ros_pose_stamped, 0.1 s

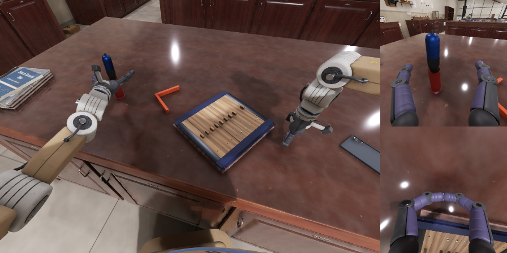R 419 -421 14, 0 0 -100, -71 71 0, 0, tips 0 -8 129, 0 6 130. L 736 211 157, 98 -6 -17, -5 -100 4, 126, tips 0 75 146, 0 -74 147. Base. Head -8 50. Camera 104 -12 547, 63 -9 -77, -14 -99 0
right_pose: {position: {x: 0.4185, y: -0.4208, z: 0.0136}, orientation: {x: 0.384, y: -0.923, z: 0.001, w: 0.000}}
right_gripper: {position: 0.0000}
right_thumb: {thumb_x: 0.0000, thumb_y: -0.0076, thumb_z: 0.1292}
right_index: {index_x: 0.0000, index_y: 0.0062, index_z: 0.1296}
left_pose: {position: {x: 0.7355, y: 0.2107, z: 0.1571}, orientation: {x: 0.763, y: -0.006, z: 0.645, w: 0.032}}
left_gripper: {position: 0.1261}
left_thumb: {thumb_x: 0.0000, thumb_y: 0.0747, thumb_z: 0.1460}
left_index: {index_x: 0.0000, index_y: -0.0741, index_z: 0.1466}
base: {forward: 0.0000, left: 0.0000, turn_left: 0.000}
head: {pan: -0.139, tilt: 0.874}

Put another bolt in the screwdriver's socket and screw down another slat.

right_pose: {position: {x: 0.4080, y: -0.4474, z: 0.0138}, orientation: {x: 0.359, y: -0.933, z: 0.001, w: 0.000}}
right_thumb: {thumb_x: 0.0000, thumb_y: -0.0047, thumb_z: 0.1281}
right_index: {index_x: 0.0000, index_y: -0.0004, index_z: 0.1250}
left_pose: {position: {x: 0.7355, y: 0.2107, z: 0.1573}, orientation: {x: 0.763, y: -0.005, z: 0.645, w: 0.032}}
left_thumb: {thumb_x: 0.0000, thumb_y: 0.0752, thumb_z: 0.1458}
left_index: {index_x: 0.0000, index_y: -0.0733, index_z: 0.1465}
base: {forward: 0.0000, left: -0.0001, turn_left: 0.000}
